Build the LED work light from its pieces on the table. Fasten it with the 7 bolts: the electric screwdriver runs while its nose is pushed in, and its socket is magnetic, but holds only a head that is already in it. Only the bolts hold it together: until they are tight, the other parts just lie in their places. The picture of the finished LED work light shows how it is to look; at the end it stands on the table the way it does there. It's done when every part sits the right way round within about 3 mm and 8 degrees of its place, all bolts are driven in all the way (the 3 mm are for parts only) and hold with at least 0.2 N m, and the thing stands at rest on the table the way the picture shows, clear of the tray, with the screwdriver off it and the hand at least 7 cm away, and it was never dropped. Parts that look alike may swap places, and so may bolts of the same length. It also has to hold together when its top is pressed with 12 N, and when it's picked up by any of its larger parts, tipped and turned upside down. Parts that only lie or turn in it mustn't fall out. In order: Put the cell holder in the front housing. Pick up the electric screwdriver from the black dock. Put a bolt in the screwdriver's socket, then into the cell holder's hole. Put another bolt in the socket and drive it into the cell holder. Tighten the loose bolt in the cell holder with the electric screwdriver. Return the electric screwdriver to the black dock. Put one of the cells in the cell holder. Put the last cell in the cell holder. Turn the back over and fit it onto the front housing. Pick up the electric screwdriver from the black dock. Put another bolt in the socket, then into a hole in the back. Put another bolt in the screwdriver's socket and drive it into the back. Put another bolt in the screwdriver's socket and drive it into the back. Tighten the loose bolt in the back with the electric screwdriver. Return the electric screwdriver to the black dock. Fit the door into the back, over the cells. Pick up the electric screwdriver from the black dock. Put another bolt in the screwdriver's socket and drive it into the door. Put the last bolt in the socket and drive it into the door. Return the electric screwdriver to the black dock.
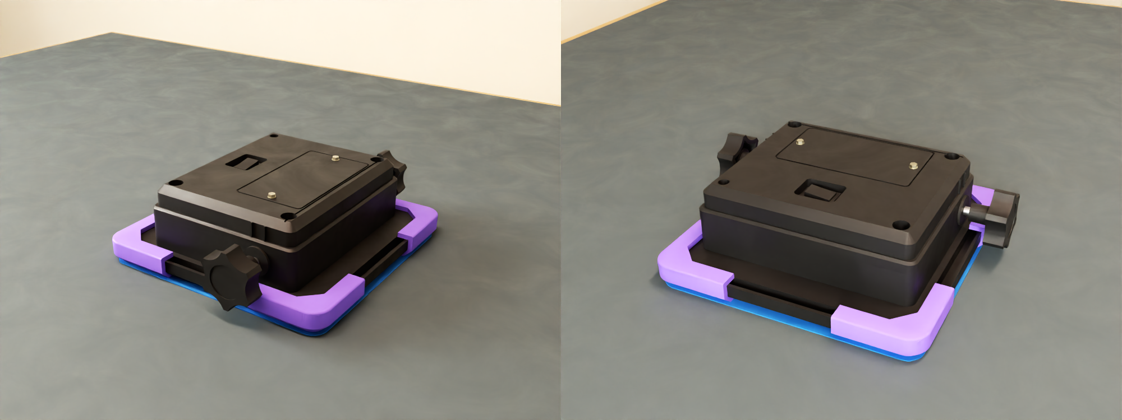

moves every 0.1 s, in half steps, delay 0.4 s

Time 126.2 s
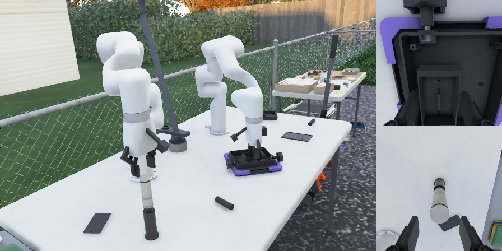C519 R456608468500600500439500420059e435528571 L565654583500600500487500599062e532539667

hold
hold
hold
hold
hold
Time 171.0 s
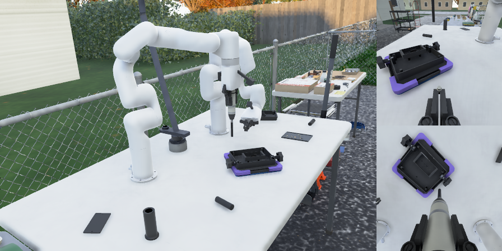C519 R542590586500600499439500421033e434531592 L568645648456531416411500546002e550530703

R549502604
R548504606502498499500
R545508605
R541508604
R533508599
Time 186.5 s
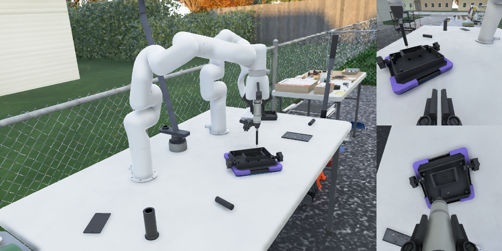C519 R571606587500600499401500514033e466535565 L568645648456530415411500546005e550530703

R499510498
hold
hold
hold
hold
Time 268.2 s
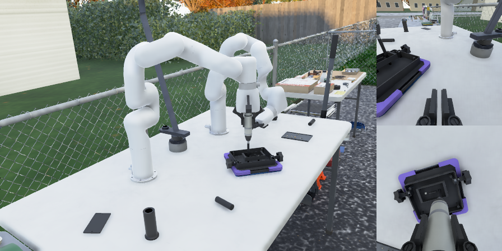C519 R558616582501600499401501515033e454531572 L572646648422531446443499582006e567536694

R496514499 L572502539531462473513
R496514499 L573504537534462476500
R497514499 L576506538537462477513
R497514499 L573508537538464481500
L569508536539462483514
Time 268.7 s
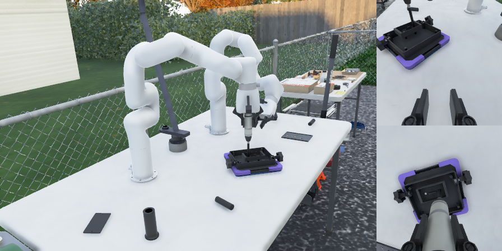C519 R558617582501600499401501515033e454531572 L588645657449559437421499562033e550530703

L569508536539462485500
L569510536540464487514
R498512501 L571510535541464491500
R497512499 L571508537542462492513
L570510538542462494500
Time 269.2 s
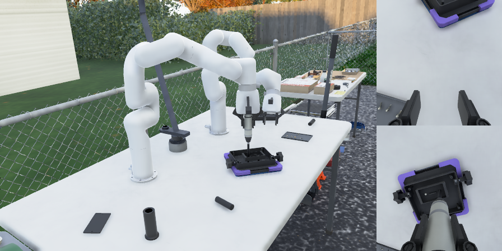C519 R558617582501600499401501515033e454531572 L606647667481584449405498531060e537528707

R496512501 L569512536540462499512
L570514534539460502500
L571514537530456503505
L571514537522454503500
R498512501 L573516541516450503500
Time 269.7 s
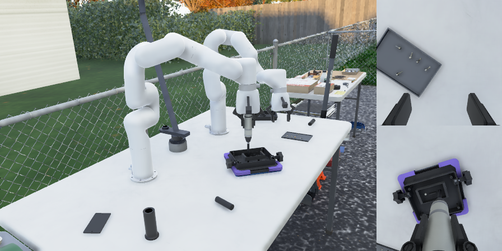C519 R558617582501600499401501515033e454531572 L624649677499598478400499498080e539528705

L566514535509448503500
L566514535503446501500
R496512501 L564512535500448500500
L560514535500450500500
L551514527502458499500
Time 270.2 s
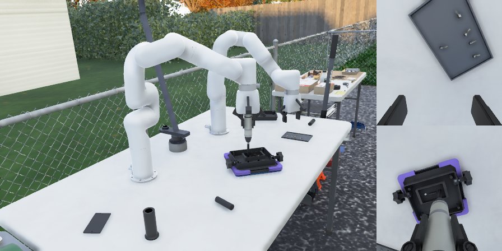C519 R558618582500600499401501515033e454531572 L644653688500600500412500453088e559532701

R497512499 L536512520502470499500
L522508510499482498500
L511504507499490498500
hold
R496512499
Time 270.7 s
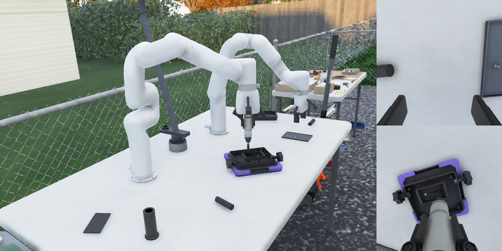C519 R558618582501600499401501515033e454531572 L657656695499600501436500424088e569536700

hold
R498514501
hold
hold
hold
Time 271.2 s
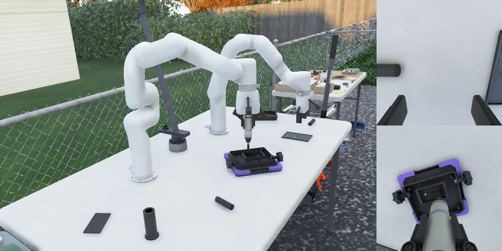C519 R558618582501600499401501515033e454531572 L659657696500600500441500420088e572538699

R496512499
hold
hold
hold
hold
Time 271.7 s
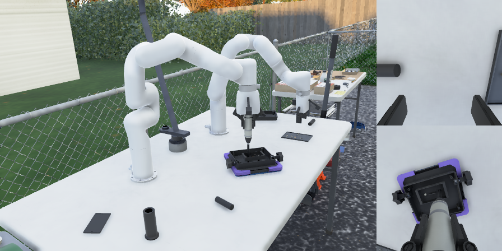C519 R558618582500600499401501515033e455531571 L659657696500600500441500420088e572538699

hold
R497512499
hold
hold
hold
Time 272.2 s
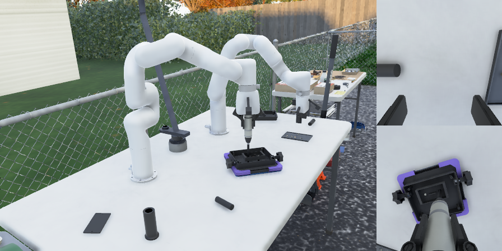C519 R558618582501600499401501514033e454531572 L659657696500600500441500420088e572538699

hold
hold
hold
hold
hold
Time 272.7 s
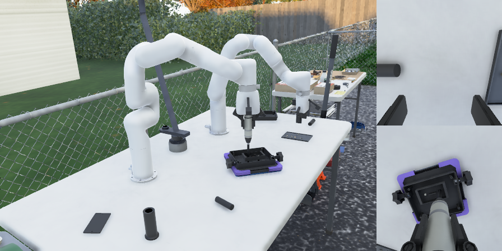C519 R558618582501600499401501514033e455531571 L659657696500600500441500420088e572538699

hold
hold
hold
hold
hold
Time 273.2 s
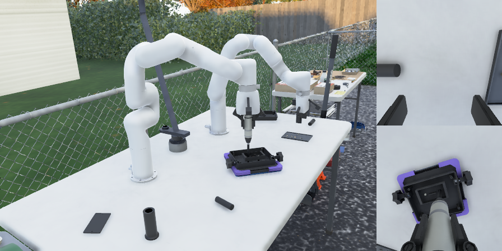C519 R558618582501600499401501515033e455531571 L659657696500600500441500420088e572538699

hold
hold
hold
hold
hold
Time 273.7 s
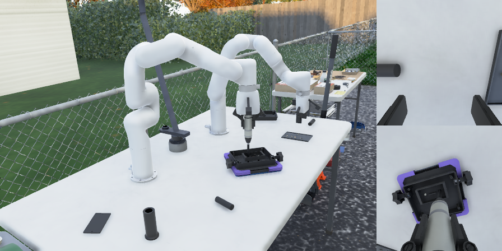C519 R558618582501600499401501515033e455531571 L659657696500600500440500420088e572538699

hold
hold
hold
hold
hold
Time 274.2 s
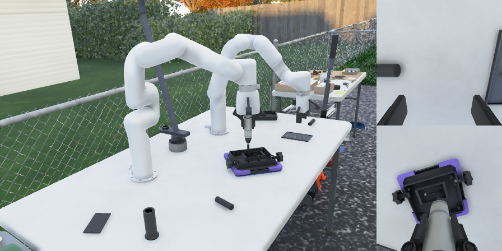C519 R558618582501600499401501515033e455531571 L659657696500600500441500420088e572538699

hold
hold
hold
hold
hold
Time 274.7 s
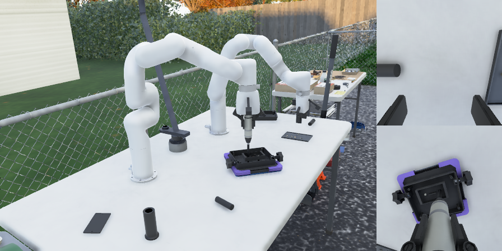C519 R558618582501600499401501515033e455531571 L659657696500600500441500420088e572538699

hold
hold
hold
hold
hold
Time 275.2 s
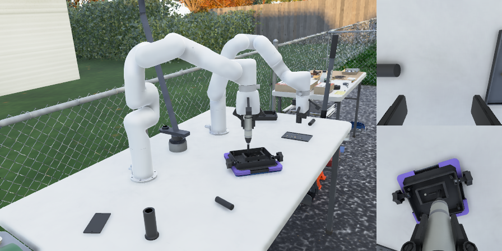C519 R558618582501600499401501515033e455531571 L659657696500600500441500420088e572538699

hold
hold
hold
hold
hold
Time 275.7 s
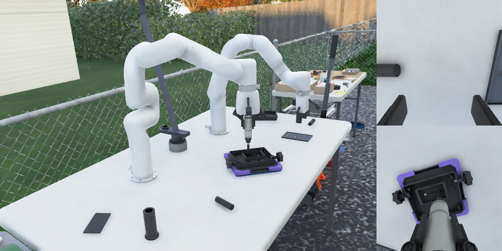C519 R558618582501600499401501515033e455531571 L659657696500600500441500420088e572538699

hold
hold
hold
hold
hold
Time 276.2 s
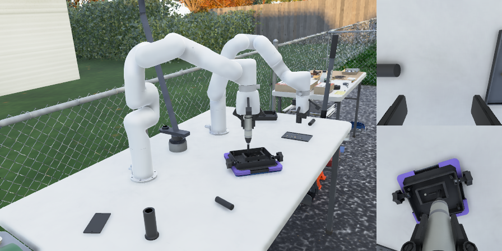C519 R558618582501600499401501515033e455531571 L659657696500600500441500420088e572538699

hold
hold
hold
hold
hold
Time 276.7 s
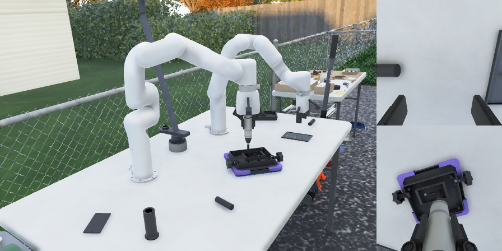C519 R558618582501600499401501515033e455531571 L659657696500600500441500420088e572538699

hold
hold
hold
hold
hold
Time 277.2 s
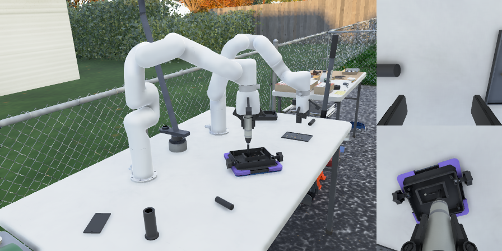C519 R558618582501600499401501515033e455531571 L659657696500600500441500420088e572538699

hold
hold
hold
hold
hold
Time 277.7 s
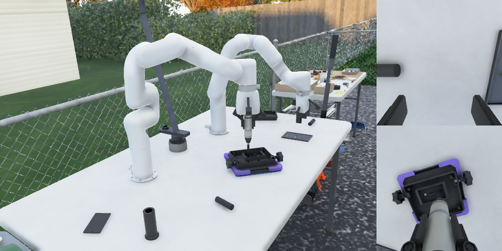C519 R558618582501600499401501515033e455531571 L659657696500600500441500420088e572538699

hold
hold
hold
hold
hold
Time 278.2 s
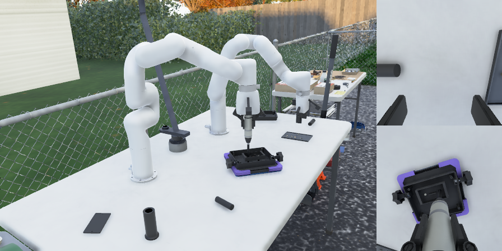C519 R558618582501600499401501515033e455531571 L659657696500600500441500420088e572538699

hold
hold
R497510499
R498506501
R498502501
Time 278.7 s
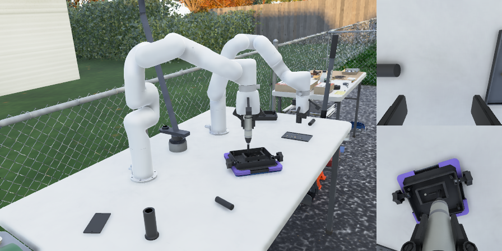C519 R558618582501600499401501515033e455531571 L659657696500600500441500420088e572538699

R498498501
R500492500
R500482500
R502470499
R513460502
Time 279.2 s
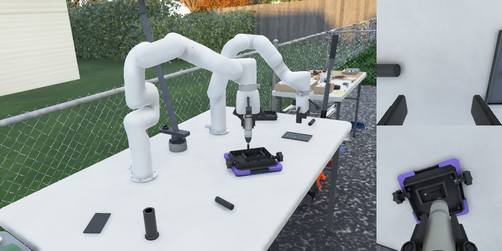C519 R558618582501600499401501515033e454531572 L659657696500600500441500420088e572538699

R527462504
R542472505e541514472
R552480506
R547498503
R534510506
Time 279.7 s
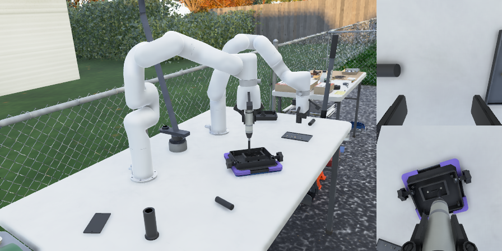C519 R560612582501600499401501515033e454531572 L659657696500600500441500420088e572538699

R518516504
R507518502
R502510499
R501506502
hold
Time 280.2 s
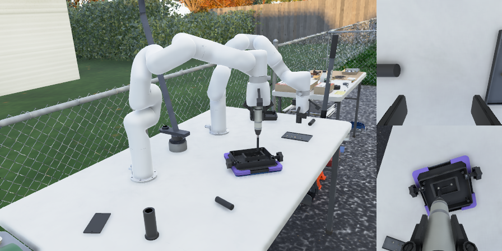C519 R570611583500600499401500515033e465535566 L659657696500600500440500420088e572538699

hold
hold
hold
hold
hold
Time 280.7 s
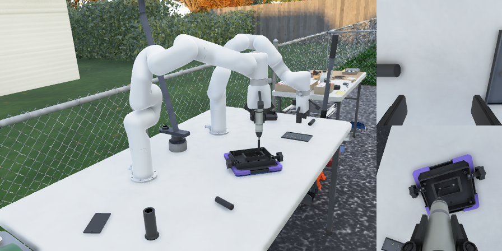C519 R571613583501600499401501515033e466535565 L659657696500600500441500420088e572538699

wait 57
R500500500
R500502500
R500506500
R500510500
R500510500
R500510500
R502506499
hold
R500504500
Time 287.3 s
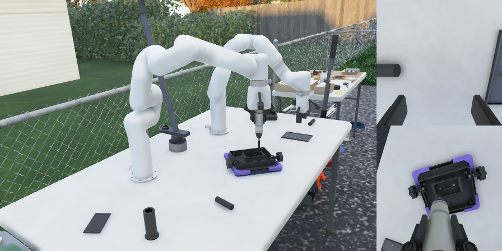C519 R571614583501600499401501515033e466535565 L659657696500600500441500420088e572538699

R497508499
R496510499
R496512499
R496514501
R496516501
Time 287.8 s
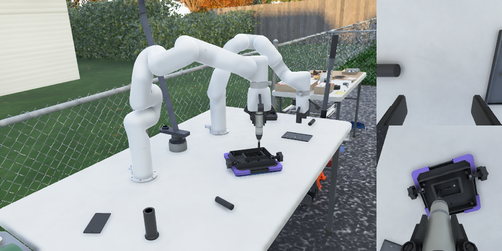C519 R571616583501600499401501515033e467536565 L659657696500600500441500420088e572538699

R496518501
R496518501
R497520503
hold
R497522503
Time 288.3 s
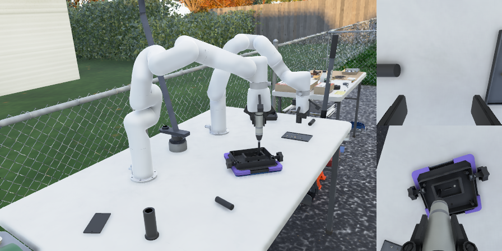C519 R571617583501600498401502515033e466536565 L659657696500600500441500420088e572538699

hold
R496524499
hold
hold
hold
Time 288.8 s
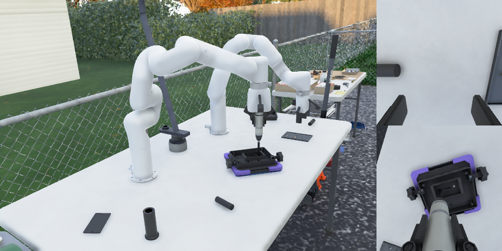C519 R571617584500600498401500515033e467536565 L659657696500600500441500420088e572538699

R498522494
hold
hold
hold
hold
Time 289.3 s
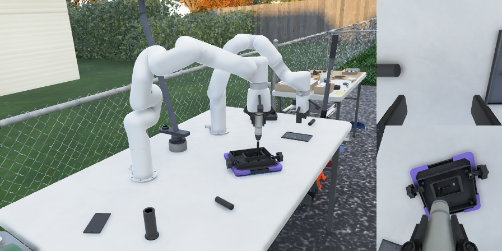C519 R571617584501600500401501514033e467536565 L659657696500600500441500420088e572538699

hold
hold
hold
hold
hold
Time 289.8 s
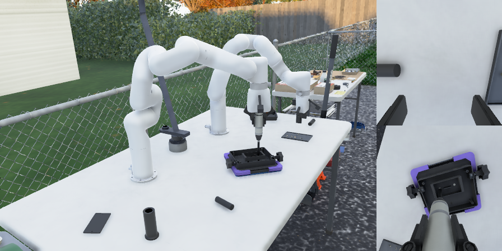C519 R571617584501600499401501514033e467536565 L659657696500600500440500420088e572538699

hold
hold
hold
hold
hold
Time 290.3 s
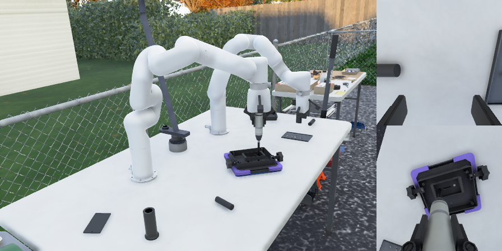C519 R571618584501600500401501514033e467536565 L659657696500600500440500420088e572538699

hold
hold
hold
hold
hold
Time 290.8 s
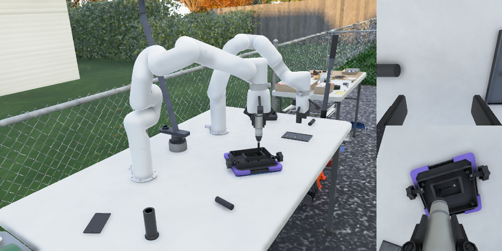C519 R571618584501600499401501514033e467536565 L659657696500600500441500420088e572538699

hold
hold
hold
hold
hold
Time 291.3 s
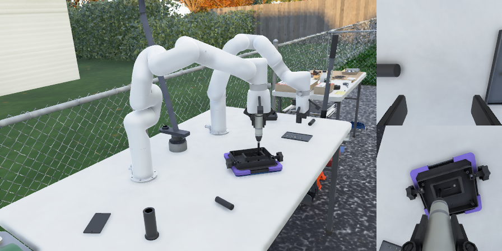C519 R571618584501600499401501514033e467536565 L659657696500600500441500420088e572538699

hold
R497508497
R497502497
R497498497
R499496496
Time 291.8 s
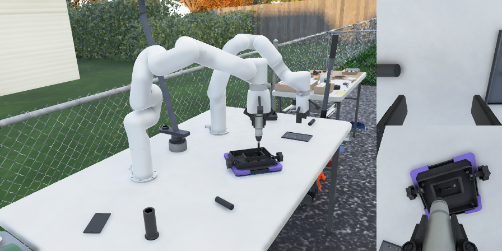C519 R571619584501600499401501514033e467536565 L659657696500600500441500420088e572538699

R499498498
hold
hold
R497500499
R497504499
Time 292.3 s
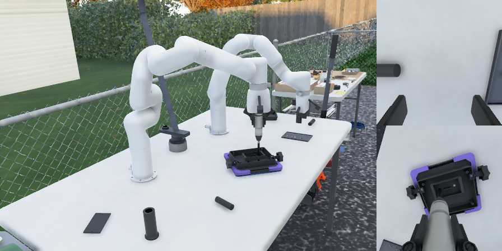C519 R570618584501600500401501514033e466536565 L659657696500600500441500420088e572538699

R497506499
R497510499
R497514499
R497516499
hold
hold
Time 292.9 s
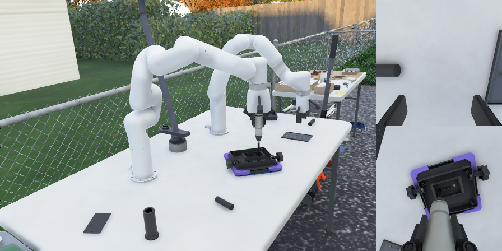C519 R570618584501600500401501515033e466535565 L659657696500600500441500420088e572538699

hold
hold
hold
hold
hold
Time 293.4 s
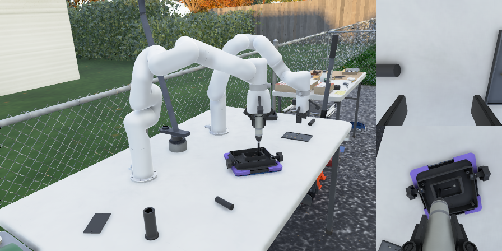C519 R570619584501600500401501514033e467536565 L659657696500600500440500420088e572538699

hold
hold
hold
hold
hold
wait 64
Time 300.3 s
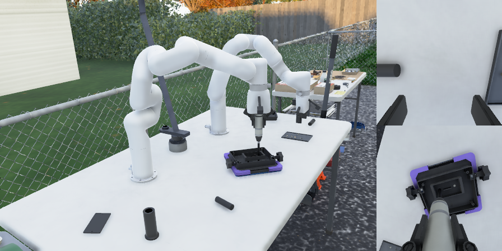C519 R570619584501600499401501515033e467536565 L659657696500600500441500420088e572538699

hold
hold
hold
hold
hold
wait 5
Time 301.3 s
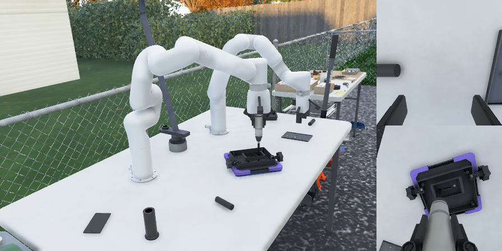C519 R570619584501600499401501515033e467536565 L659657696500600500441500420088e572538699

hold
hold
hold
hold
hold
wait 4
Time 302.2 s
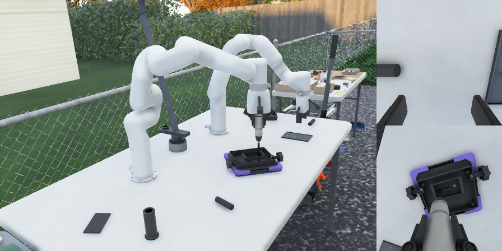C519 R570619584501600499401501515033e467536565 L659657696500600500441500420088e572538699

hold
R497510499 L502496499497500499500
R497508499 L504492501496500495500
R499506498 L508480506491500486500
R499502498 L513468508485500480500
R499496498 L520454516477500470500
R499490498 L523450520471500463500
R499480496 L529456530468500460500
R498464494 L538464538469500458500
R489452487 L540484544469500458500
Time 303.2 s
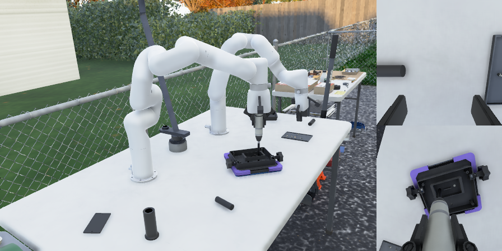C519 R571618584501600500401501515033e467536565 L661653697508599494440500420088e568536701

R477456482 L540502544469500458500
R460464461 L537522542467498458500
R441468442 L537532536467498456500
R428476429 L532544527467500458500
R425480426 L527548523469500458500
